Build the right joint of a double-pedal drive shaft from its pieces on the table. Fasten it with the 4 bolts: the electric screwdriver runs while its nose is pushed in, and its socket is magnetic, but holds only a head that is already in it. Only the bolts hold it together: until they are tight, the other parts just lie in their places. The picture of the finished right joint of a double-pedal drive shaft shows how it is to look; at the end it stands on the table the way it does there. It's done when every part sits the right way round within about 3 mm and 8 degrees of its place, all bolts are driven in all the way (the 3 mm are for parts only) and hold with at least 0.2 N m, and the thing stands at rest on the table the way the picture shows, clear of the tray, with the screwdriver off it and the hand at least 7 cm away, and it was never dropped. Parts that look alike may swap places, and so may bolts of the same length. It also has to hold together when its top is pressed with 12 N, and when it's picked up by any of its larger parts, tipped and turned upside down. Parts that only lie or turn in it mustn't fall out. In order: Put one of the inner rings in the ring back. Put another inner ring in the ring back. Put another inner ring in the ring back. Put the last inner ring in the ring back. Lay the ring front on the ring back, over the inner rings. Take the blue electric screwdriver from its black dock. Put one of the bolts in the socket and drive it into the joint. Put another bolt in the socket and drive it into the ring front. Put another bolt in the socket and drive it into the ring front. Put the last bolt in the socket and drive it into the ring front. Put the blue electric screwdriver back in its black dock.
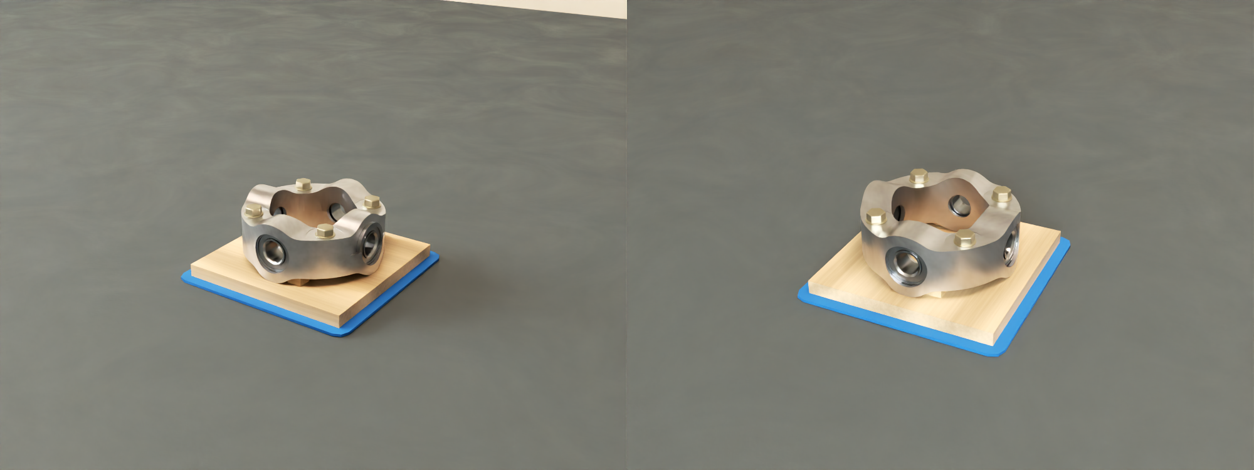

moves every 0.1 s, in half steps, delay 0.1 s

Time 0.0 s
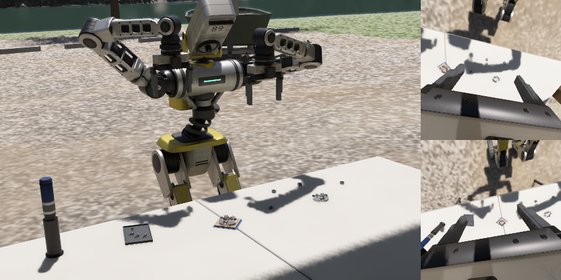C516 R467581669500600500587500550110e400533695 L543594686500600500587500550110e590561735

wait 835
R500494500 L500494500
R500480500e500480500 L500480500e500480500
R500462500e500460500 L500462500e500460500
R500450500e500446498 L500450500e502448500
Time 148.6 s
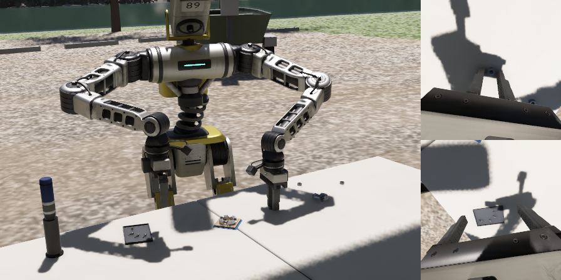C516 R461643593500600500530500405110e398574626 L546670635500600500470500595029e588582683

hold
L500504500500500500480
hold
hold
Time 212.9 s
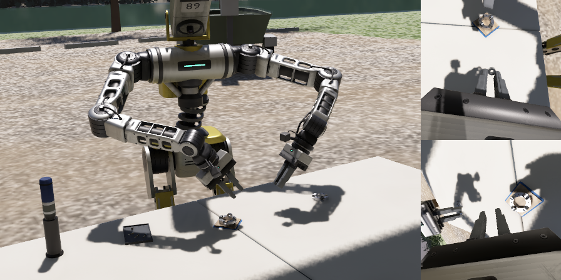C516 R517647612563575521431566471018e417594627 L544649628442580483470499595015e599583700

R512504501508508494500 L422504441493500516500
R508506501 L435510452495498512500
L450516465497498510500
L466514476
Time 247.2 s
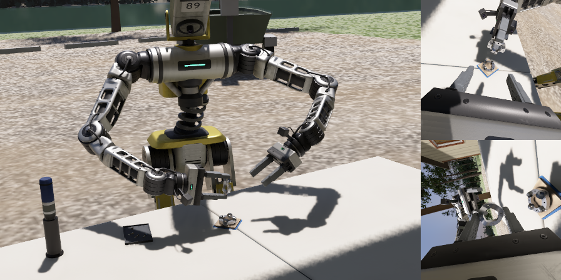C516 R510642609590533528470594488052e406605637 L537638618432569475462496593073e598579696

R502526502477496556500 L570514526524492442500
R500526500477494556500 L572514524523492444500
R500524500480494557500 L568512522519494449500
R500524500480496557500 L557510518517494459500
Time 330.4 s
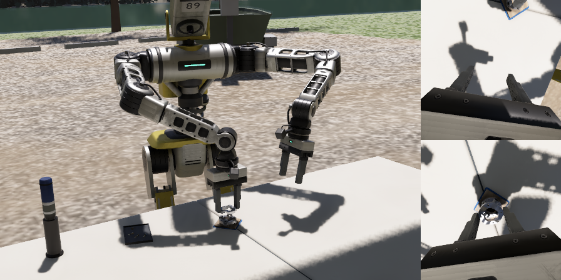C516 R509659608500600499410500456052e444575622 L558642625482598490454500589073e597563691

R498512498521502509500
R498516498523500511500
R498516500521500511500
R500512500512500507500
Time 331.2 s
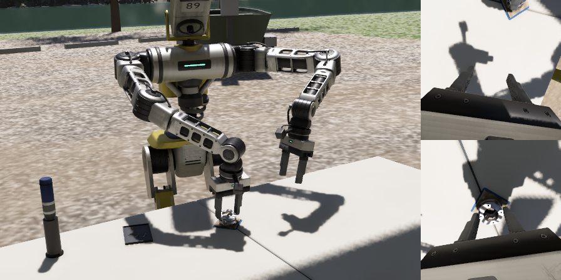C516 R508663608492598517410500456052e452581626 L558642625482598490454500589073e597563691

R500502498
R500502498
R500502496
R500502496498500498500
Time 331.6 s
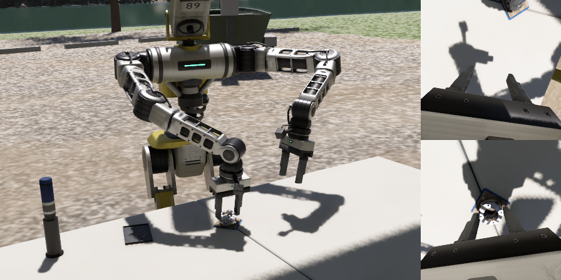C516 R509664608492598517410500456052e453582627 L558642625482598490454500589073e597563691

R500504498496500496500
R500506498494502498500
hold
R498504500496500500500
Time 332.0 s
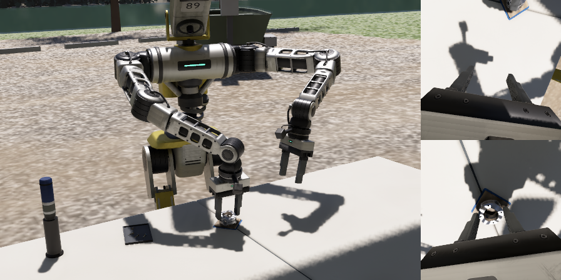C516 R509664608493599515410500456052e451581626 L558642625482598490454500589073e597563691

R498504502496500498500
R498504502496500498500
R500504500496500498500
R500504500492500497500
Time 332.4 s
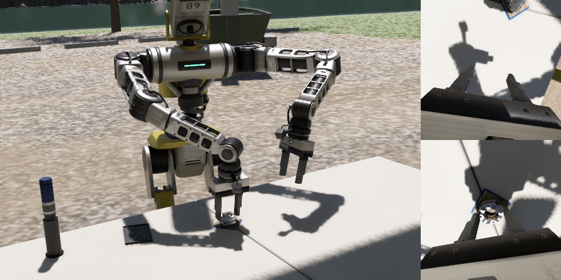C516 R509664608495599512410500456052e449581625 L558642625482598490454500589073e597563691

R500504498488500495500
R500506498490500495500
R500508498492500497500
hold
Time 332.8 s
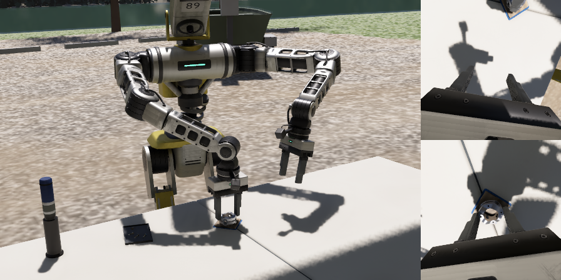C516 R509665608498600505410501456052e447579624 L557642625482598490454500589073e597563691

R500508500498500498500
hold
hold
hold
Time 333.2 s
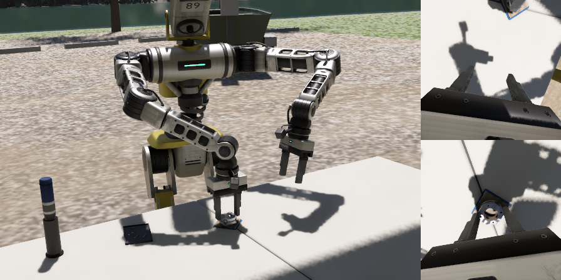C516 R509665608499600503410501456052e446579624 L557642625482598490454500589073e597563691

hold
hold
hold
hold
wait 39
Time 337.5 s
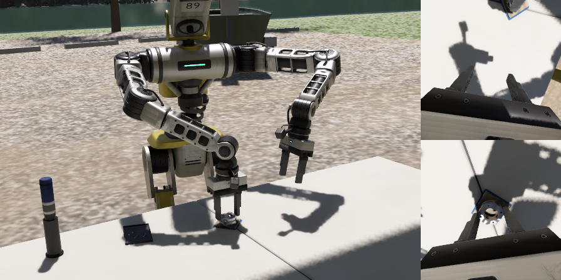C516 R509665608499600503410501456052e446579624 L558642625482598490454500589073e597563691

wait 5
R500508498502500502500
R500508498504500504500
R500510498504500504500
R502508498504500504500
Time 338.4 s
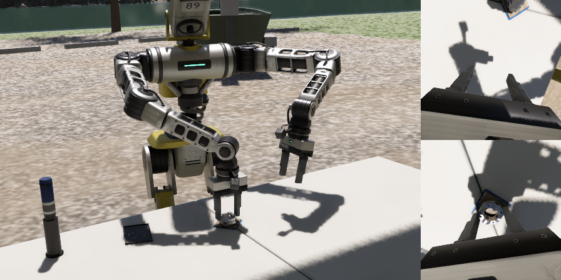C516 R509665608497600506410500456052e447580624 L558642625482598490454500589073e597563691

R500510498504500502500
R500510498504500502500
hold
R500512498 L500502498
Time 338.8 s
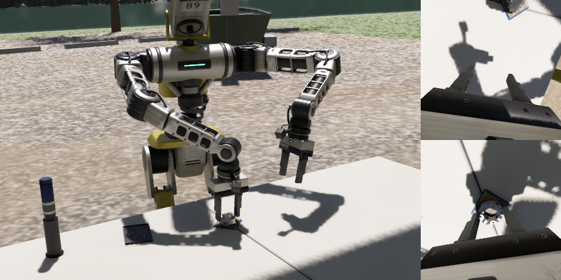C516 R509665608496600509410500456052e449581625 L558642625482598490454500589073e597563691

R500512498500500500500
hold
hold
hold
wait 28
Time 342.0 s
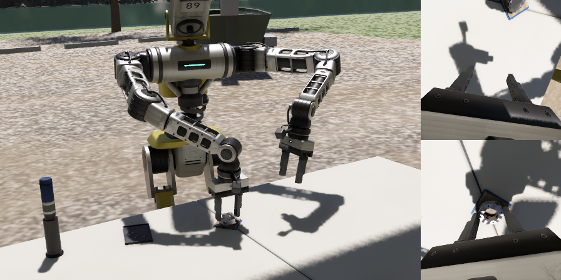C516 R509665608496599509410500456052e449581625 L557642625482598490454500589073e597563691

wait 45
R500510500
R498508500
R498506500
R498504500500500500514
hold
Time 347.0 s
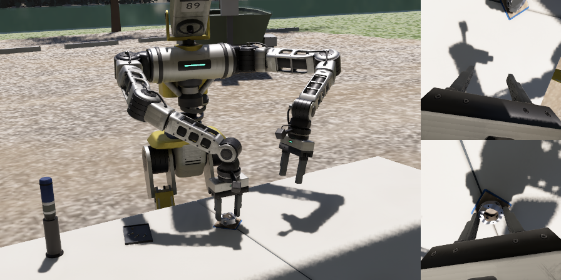C516 R508665608496599509410500456066e449581625 L558642625482598490454500589073e597563691

hold
hold
hold
hold
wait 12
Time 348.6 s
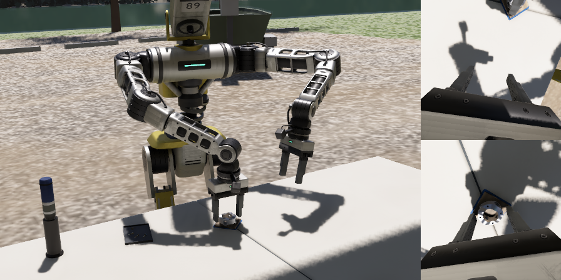C516 R508666608496600509410500456066e449581625 L558642625482598490454500589073e597563691

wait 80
R500494500
R500488500
R492480499
R480472501496498496503
R458470505489498491500e432460476
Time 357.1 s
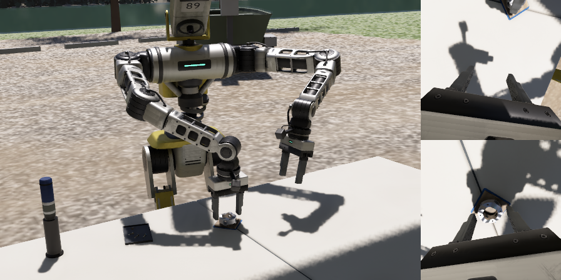C516 R507662608496600509410500456066e445578623 L558642625482598490454500589073e597563691

R436472508485496487500 Le500504502
R416476509483494483500
R402480510481494481496
R401482512479492479500
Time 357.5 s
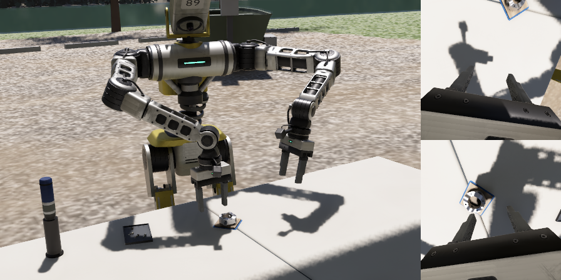C516 R492657610507600496412505453069e421568620 L558642625482598491454500589073e597563691

R405482516479492479492
R407484516479492479500
R405484512479494479500
R402482510479494479500
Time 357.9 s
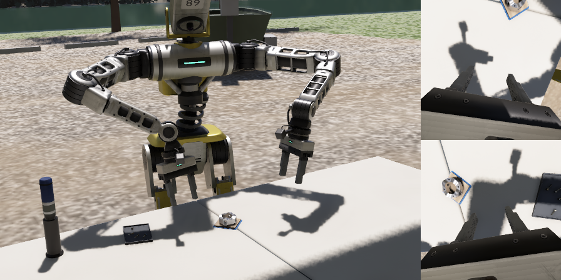C516 R472653613523595481416510447061e392566628 L558642625482598491454500589073e597563691

R403484512479492479500
R405482512479492479500e373508616
R403480514479494479496
R401478512477494479500
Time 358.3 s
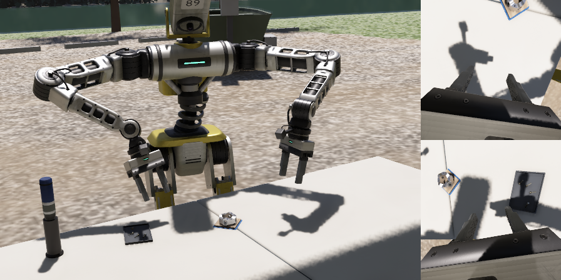C516 R451649616539586468421514440061e365566652 L558642625482598491454500589073e598564691

R403476512477494479500
R421484511483494483500e453486617
R446490507489496489500 Le500494498
R464492502492498493500
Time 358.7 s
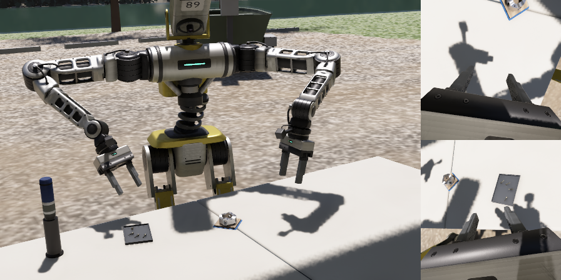C516 R432644619552574458426515435057e354563677 L557642625482598490454500589073e598564691

R468492504494498492500
R466494504494498492500
R466494504492498493503
R470494502492498495500
